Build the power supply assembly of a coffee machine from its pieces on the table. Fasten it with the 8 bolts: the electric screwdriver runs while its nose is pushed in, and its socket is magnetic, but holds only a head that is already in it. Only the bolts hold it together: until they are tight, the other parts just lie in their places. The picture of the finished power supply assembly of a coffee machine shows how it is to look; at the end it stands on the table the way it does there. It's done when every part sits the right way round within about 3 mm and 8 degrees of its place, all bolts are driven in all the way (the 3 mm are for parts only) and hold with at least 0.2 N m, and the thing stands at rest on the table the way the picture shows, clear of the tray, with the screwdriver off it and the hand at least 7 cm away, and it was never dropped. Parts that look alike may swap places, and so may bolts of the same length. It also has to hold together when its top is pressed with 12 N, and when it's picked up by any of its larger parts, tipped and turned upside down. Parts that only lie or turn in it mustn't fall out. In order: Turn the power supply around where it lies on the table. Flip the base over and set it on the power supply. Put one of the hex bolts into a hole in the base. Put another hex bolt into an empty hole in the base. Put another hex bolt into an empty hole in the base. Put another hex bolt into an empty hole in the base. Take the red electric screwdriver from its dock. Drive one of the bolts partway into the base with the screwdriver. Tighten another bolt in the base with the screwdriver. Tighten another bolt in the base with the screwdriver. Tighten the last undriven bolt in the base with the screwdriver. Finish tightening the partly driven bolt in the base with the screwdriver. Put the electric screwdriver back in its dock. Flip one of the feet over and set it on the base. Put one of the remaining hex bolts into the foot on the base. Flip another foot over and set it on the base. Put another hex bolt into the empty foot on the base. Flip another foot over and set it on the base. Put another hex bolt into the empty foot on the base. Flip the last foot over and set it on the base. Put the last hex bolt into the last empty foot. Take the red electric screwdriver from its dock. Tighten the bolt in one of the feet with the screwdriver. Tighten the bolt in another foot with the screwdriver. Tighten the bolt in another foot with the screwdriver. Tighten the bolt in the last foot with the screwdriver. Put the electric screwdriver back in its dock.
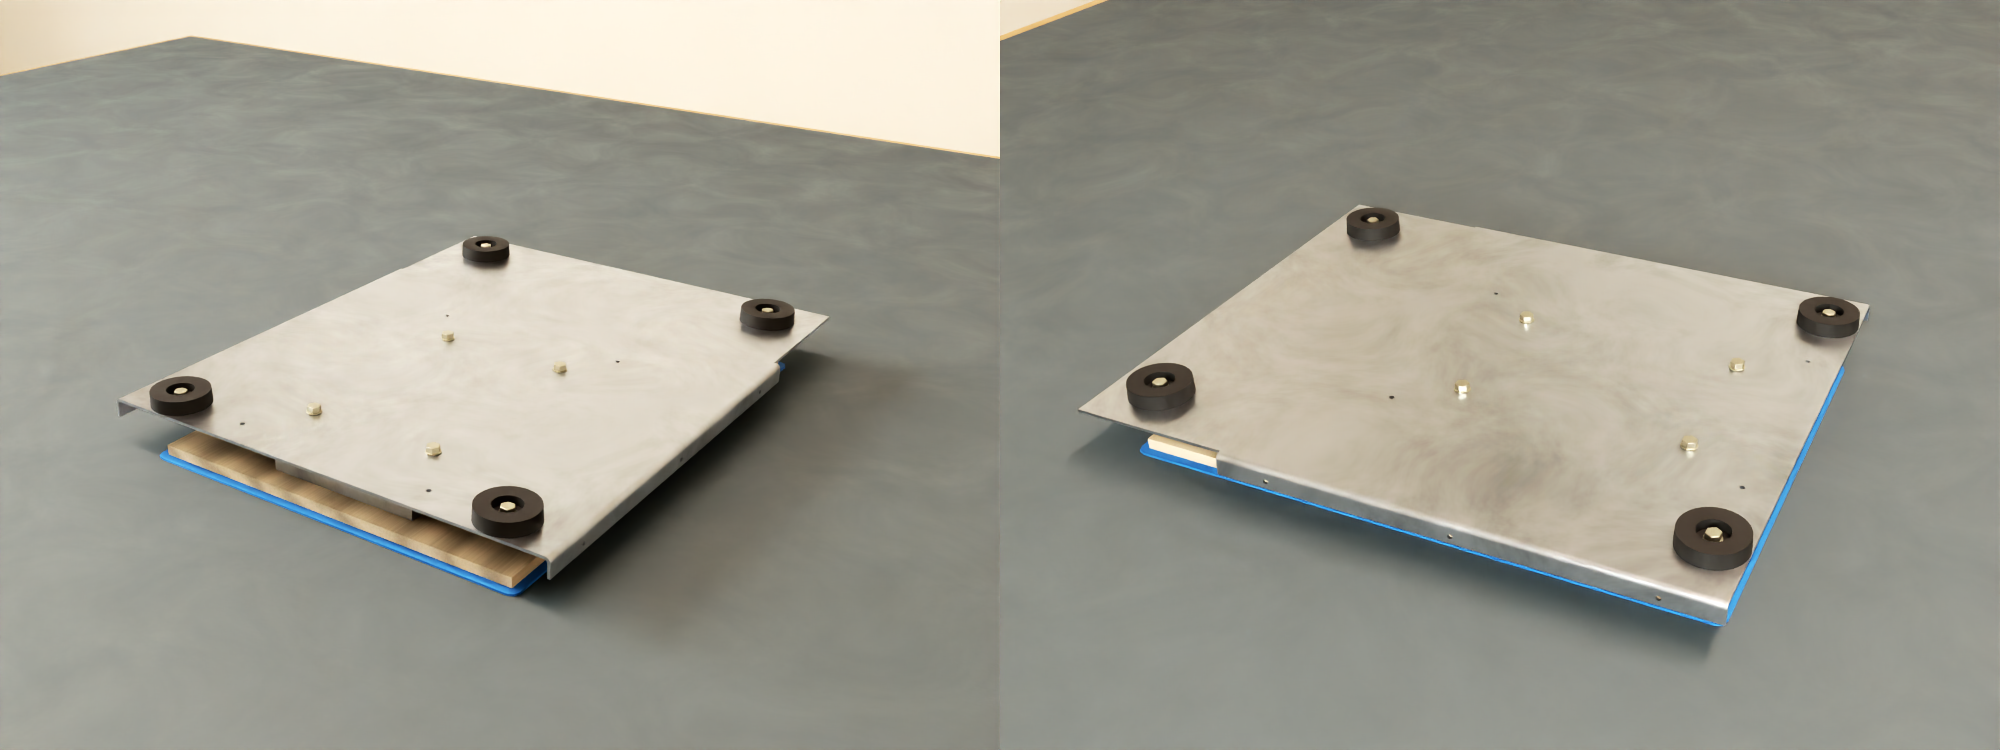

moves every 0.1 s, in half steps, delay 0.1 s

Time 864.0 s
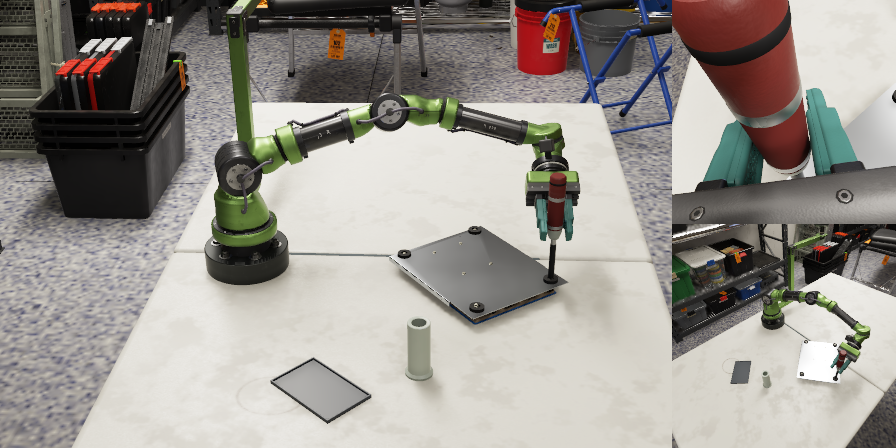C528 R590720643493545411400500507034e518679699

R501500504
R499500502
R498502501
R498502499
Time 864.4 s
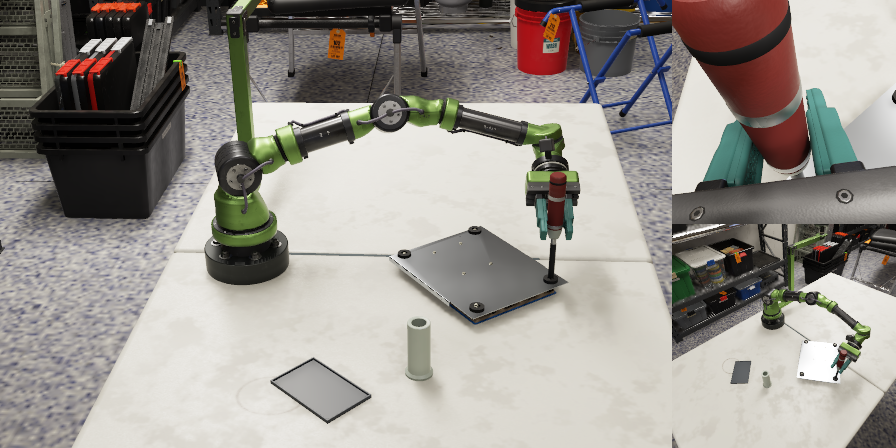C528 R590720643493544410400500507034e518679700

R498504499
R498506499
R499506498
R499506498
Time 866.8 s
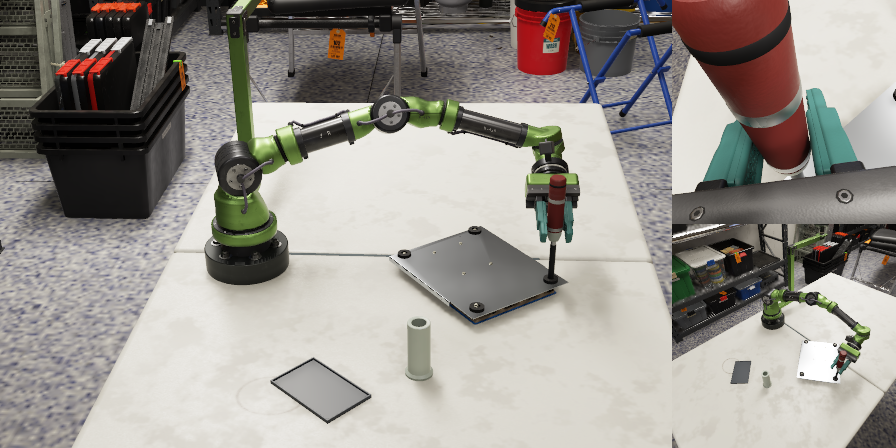C528 R590721643493544410400500507034e518680700

hold
hold
R499508498
hold
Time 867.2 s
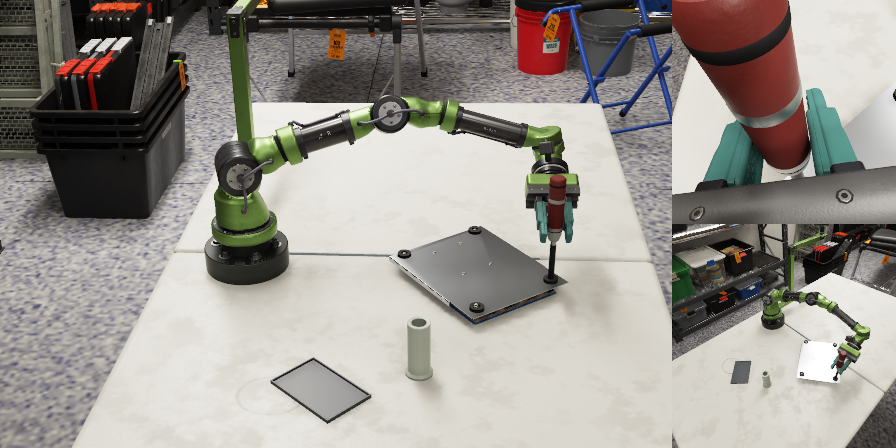C528 R590721643493544410400500507034e518680700

hold
R499508498
R498508499
hold
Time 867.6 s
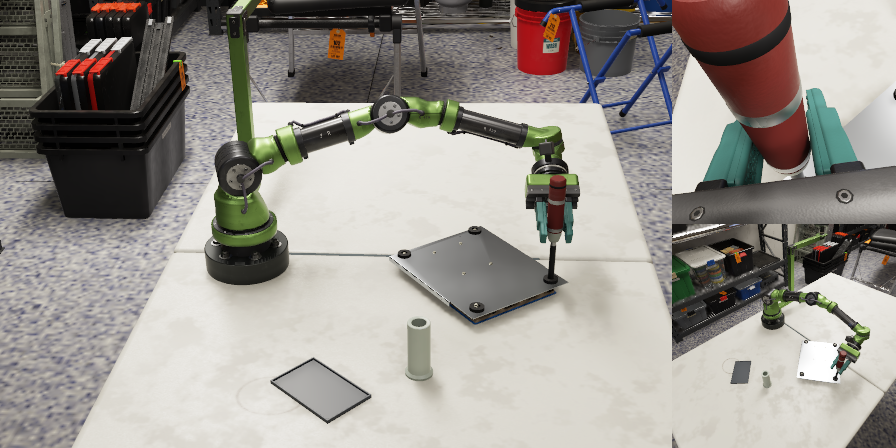C528 R590721643493544411400500507034e518680700

R500508500
hold
R499508498500500500500
R499508498
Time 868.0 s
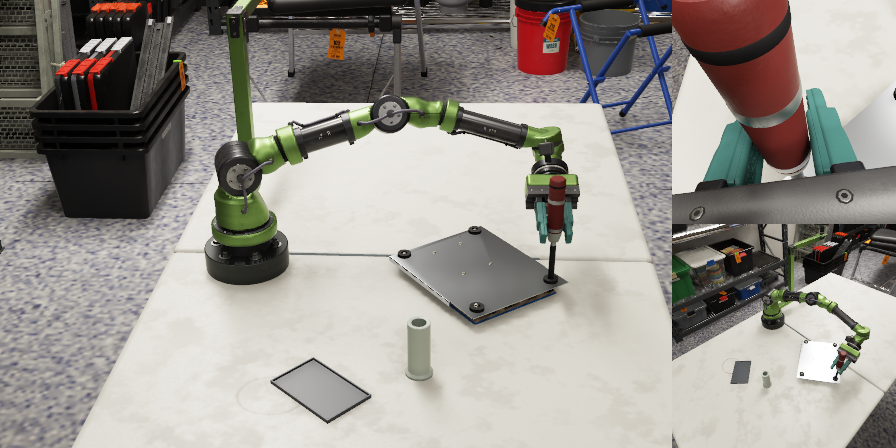C528 R590721643493544410400500507034e518680700

hold
hold
hold
hold
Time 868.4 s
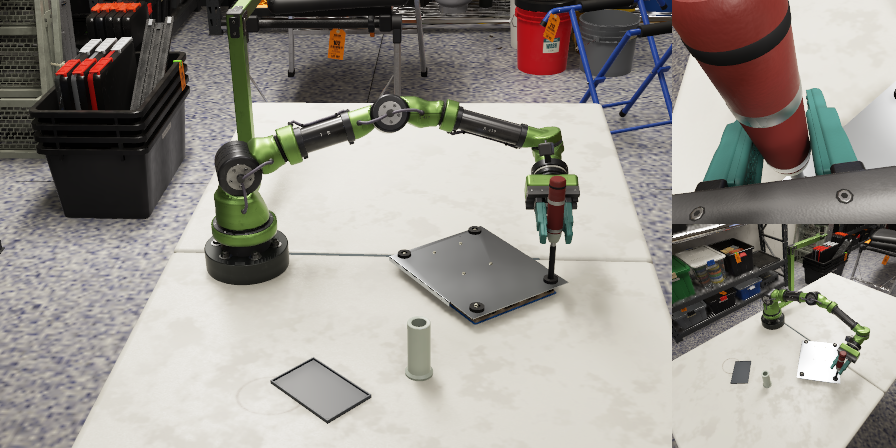C528 R590721643494544411400500507034e518680700

R499508498
hold
hold
hold
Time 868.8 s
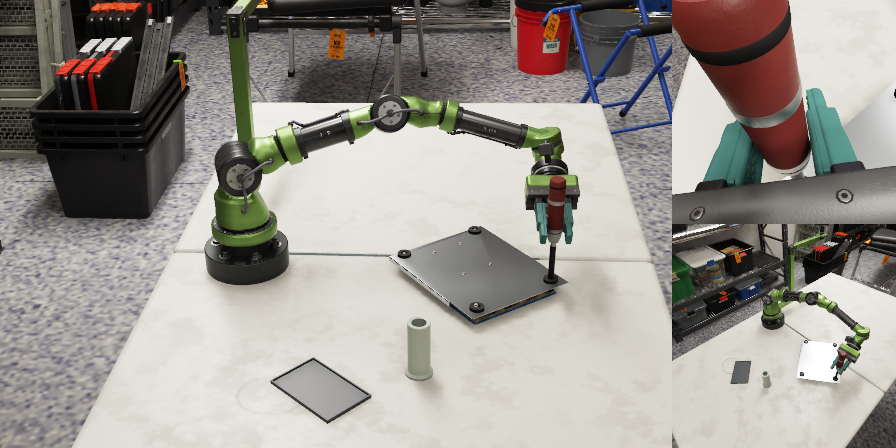C528 R590722643494544411400500506034e518680700

hold
hold
hold
hold
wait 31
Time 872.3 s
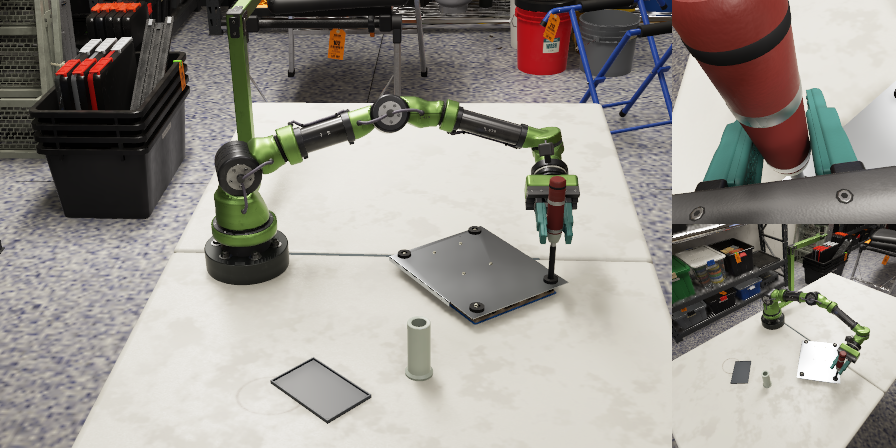C528 R590722643494544411400500507034e518680700

hold
hold
hold
hold
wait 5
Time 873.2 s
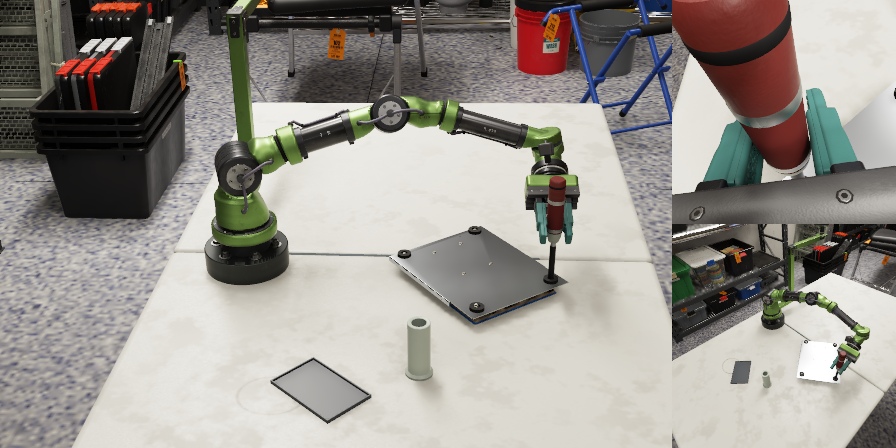C528 R590722643493544411400500507034e518680700

hold
hold
hold
hold
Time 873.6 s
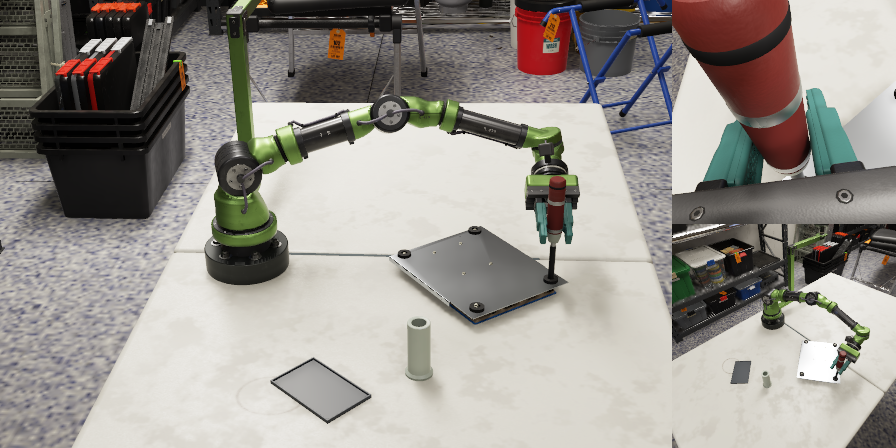C528 R590722643494544411400500507034e518680700

hold
hold
hold
hold
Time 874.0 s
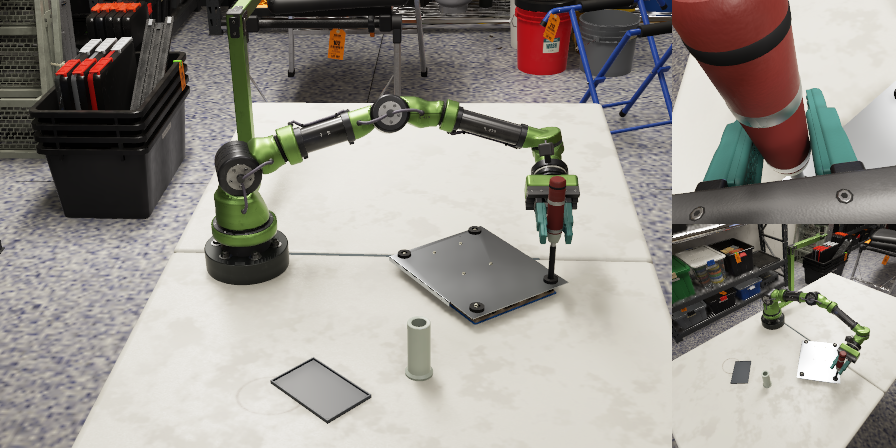C528 R590722643494544411400500507034e518680700

hold
R499502498
R498496499
R499486498
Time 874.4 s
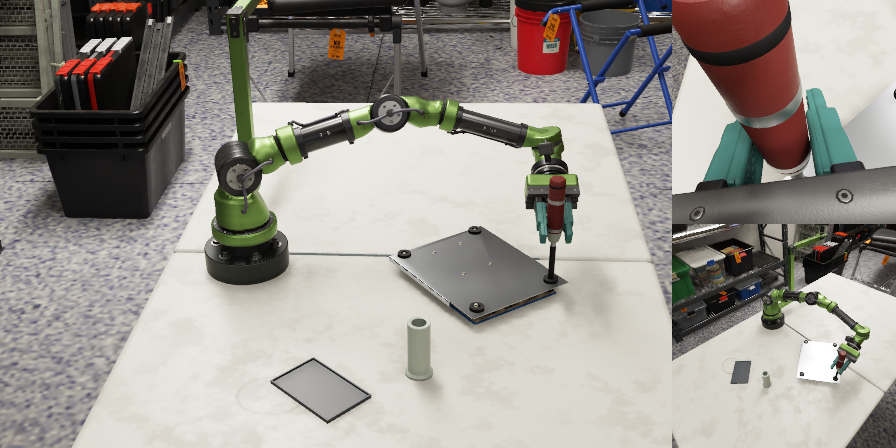C528 R590721643494544411400500507034e518680700

R499478496
R492468492
R480470487500502500500
R460480482500508500500
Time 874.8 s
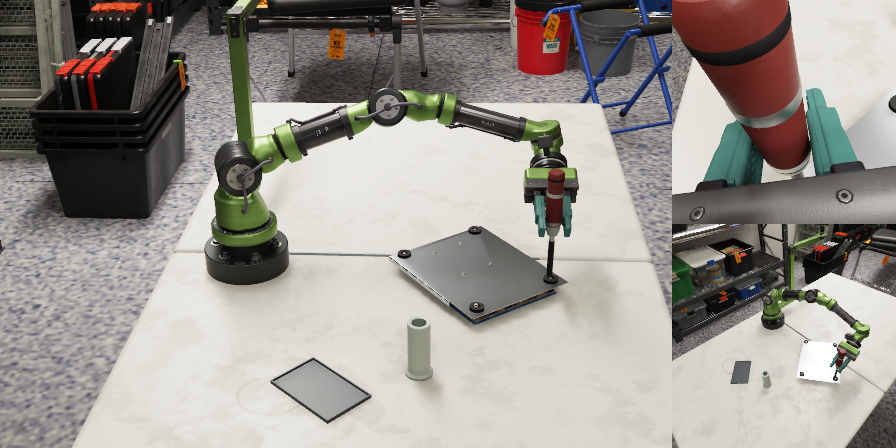C528 R588717642493544411400500508034e517677700

R439490475500510500500
R424498467500512500500
R416500459500516500500
R413498458500516500500e472446487
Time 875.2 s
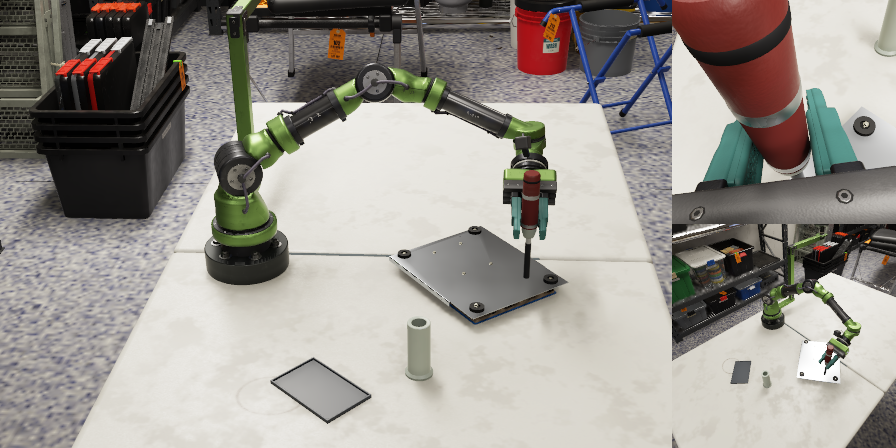C528 R574715635486544411401500516034e511664701

R413496458500516500500
R416496461500514500500
R421496464500514500500
R437496474500512500500
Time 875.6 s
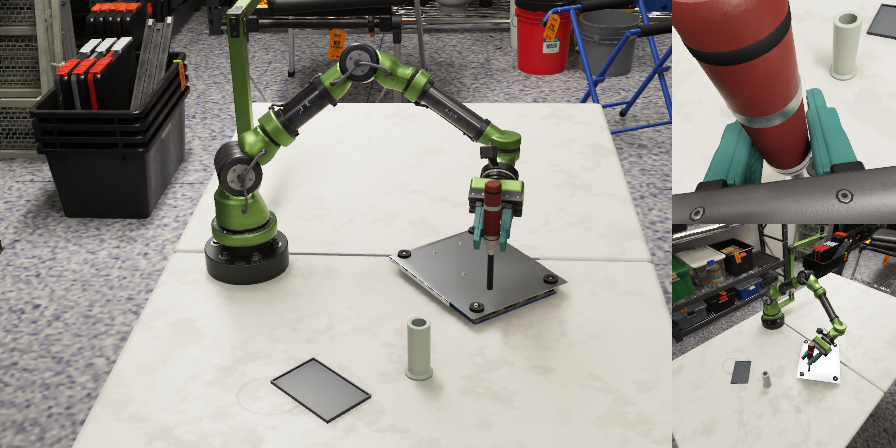C528 R555715626477544413404500526034e505653699

R455498481500508500500
R476506490501506502500
R491512496
R498510501
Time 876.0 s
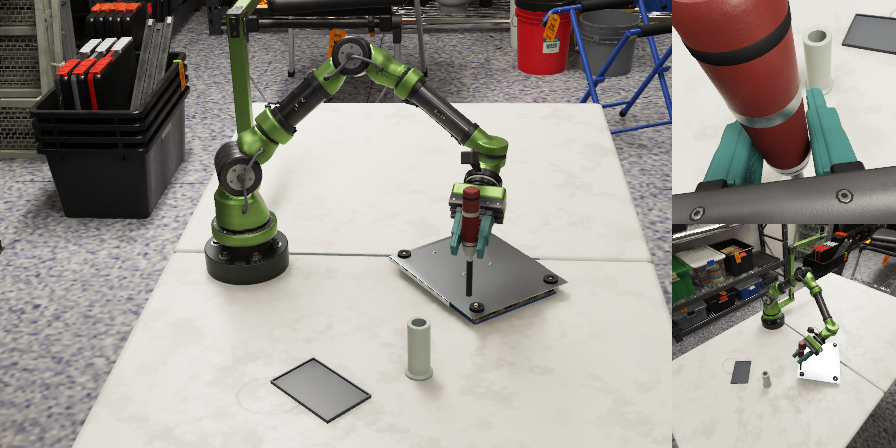C528 R546715623471544415405500532034e501649697

R502506499
hold
hold
hold
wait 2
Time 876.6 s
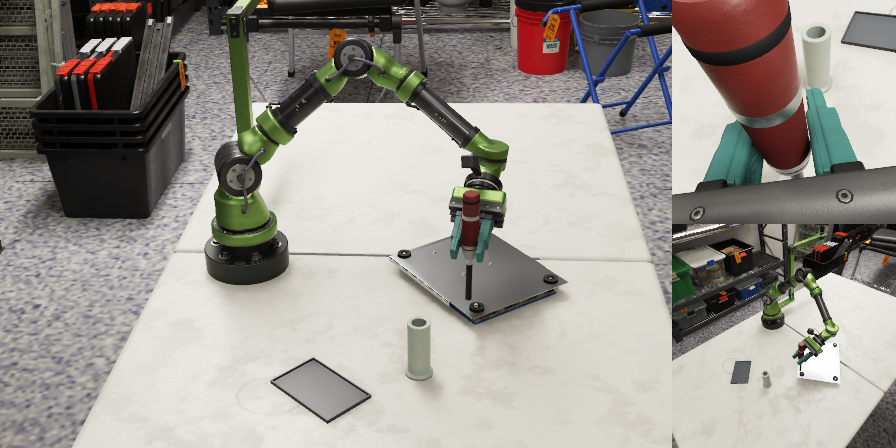C528 R547717623471544415405500532034e502650697

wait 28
R504500499
R508500498
R511500495
R513502494
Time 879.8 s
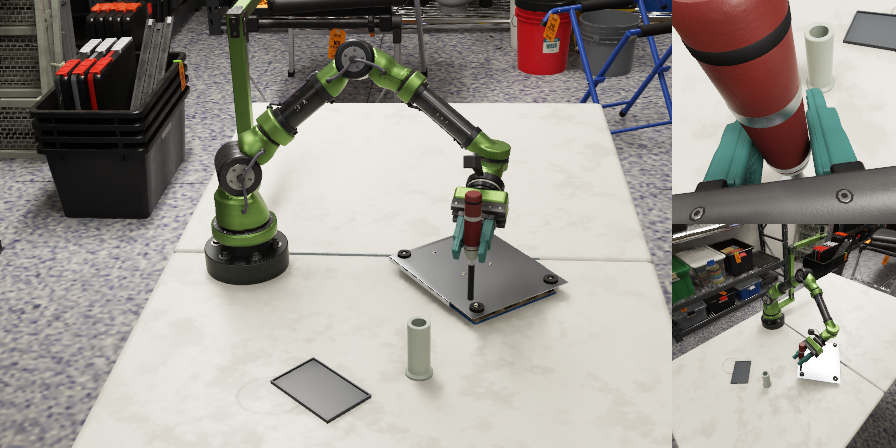C528 R548717622471544415405500532034e503651697

R512504497
R510504497
R505504496
hold
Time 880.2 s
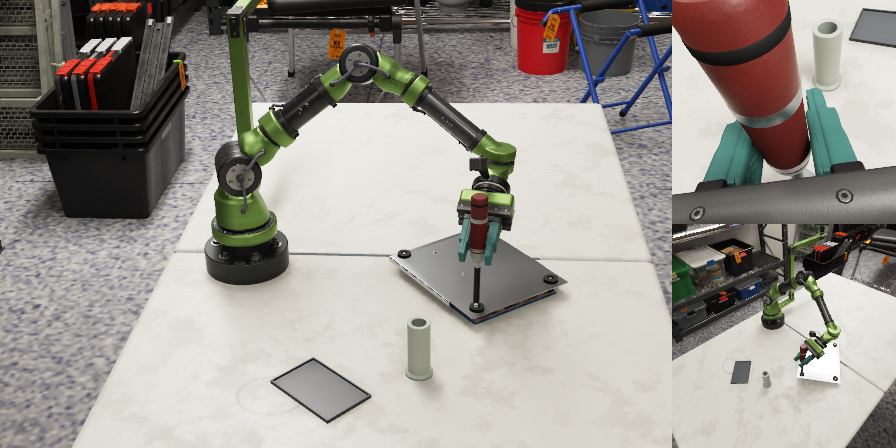C528 R550718621471544415405500532034e505653696

R502502499
R500502500
hold
R500502500
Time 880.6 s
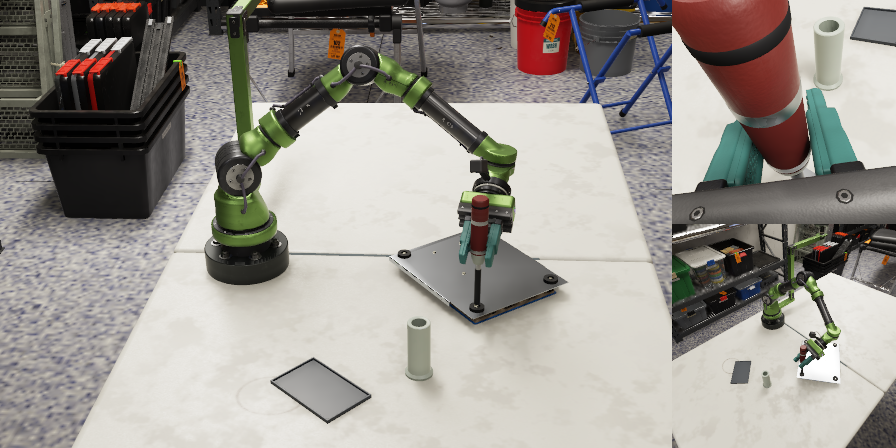C528 R550718621471544415405500532034e505654696

hold
R502502501
R502502501
R501502502
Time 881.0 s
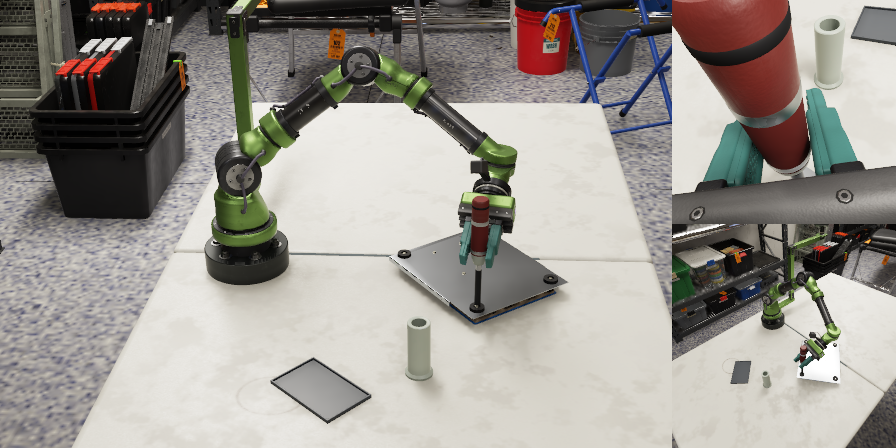C528 R550719621471544415405500532034e505654696

R499502502
R497502503
R498504501
hold
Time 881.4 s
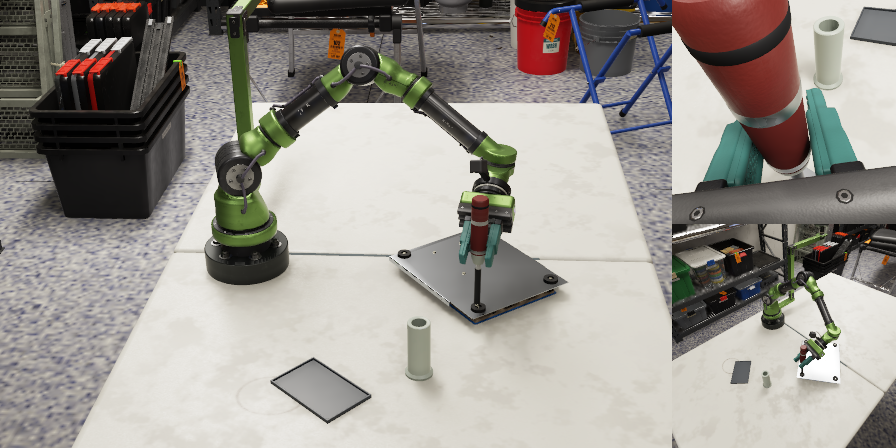C528 R550719621471544415405500532034e505654696

R501504498
R502504499
R502504501499500498500
R501504504
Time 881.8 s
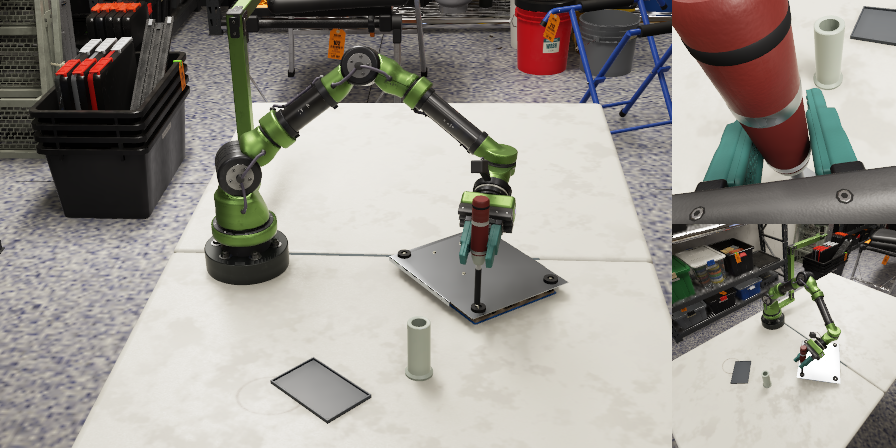C528 R550719621471544415405499532034e505654696

R499506504
R499506502
R500506500
R501508498
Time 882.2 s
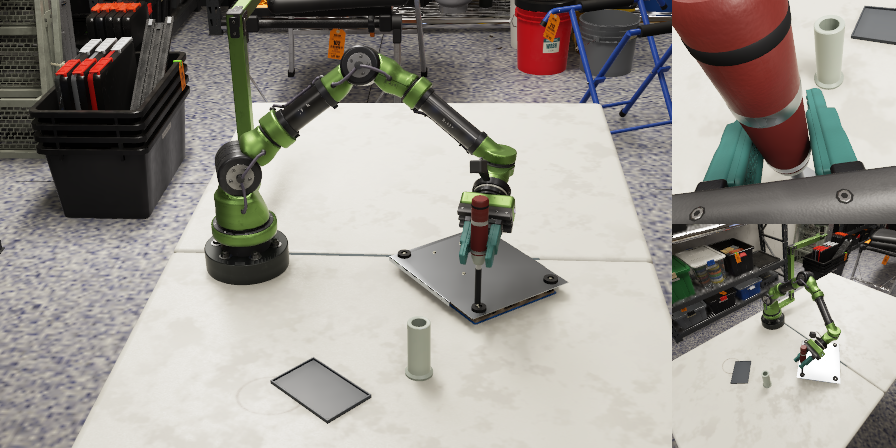C528 R550719621471544415405500532034e505654696

R499510498
R499510498
R500510500
hold
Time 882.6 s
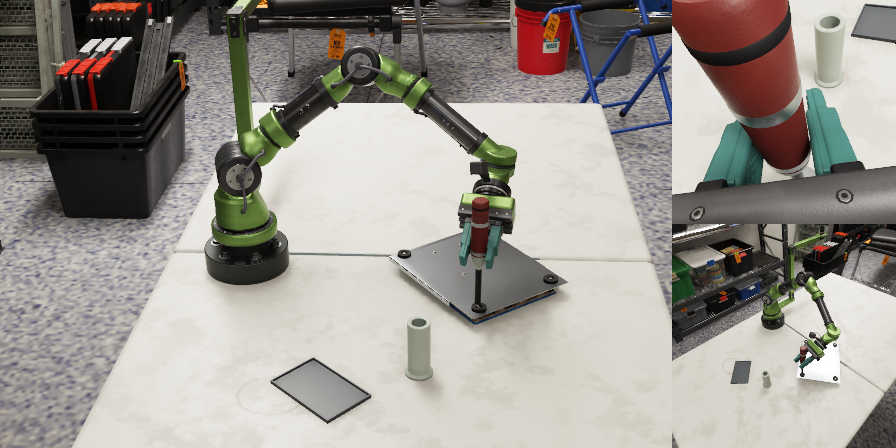C528 R550719621471544415405500532034e505654696

R498510501
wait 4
R498508501
R498506501
R498504501
